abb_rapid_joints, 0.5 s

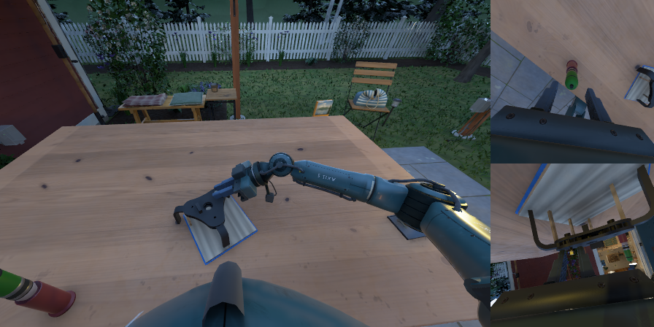R joints 59 33 -75 97 -78 39 -41, 460 47 95, 5 86 -50, -99 9 6, 21. L joints 115 103 -87 133 -75 114 -119, 242 406 239, 0 0 -100, 48 -88 0, 52. Torso joints 328. Base. Head -5 41. Camera 113 -7 504, 75 -6 -66, -8 -100 0
T_ROB_R: MoveAbsJ [59.2,33.5,-75.3,96.6,-77.9,38.6,-41.3], vmax, fine, tool0;
T_ROB_R: g_MoveTo 21.4;
T_ROB_L: MoveAbsJ [114.8,103.3,-87.1,133.0,-75.0,113.6,-118.6], vmax, fine, tool0;
T_ROB_L: g_MoveTo 52.4;
Set_torso [328.2];
Set_base [0.0,0.0,0.0];
Set_head [-4.8,41.1];

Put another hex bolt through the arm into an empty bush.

T_ROB_R: MoveAbsJ [62.9,37.6,-75.0,100.9,-77.4,42.3,-35.4], vmax, fine, tool0;
T_ROB_R: g_MoveTo 20.9;
T_ROB_L: MoveAbsJ [114.8,103.3,-87.1,133.1,-74.9,113.6,-118.5], vmax, fine, tool0;
Set_base [0.0,0.1,0.0];
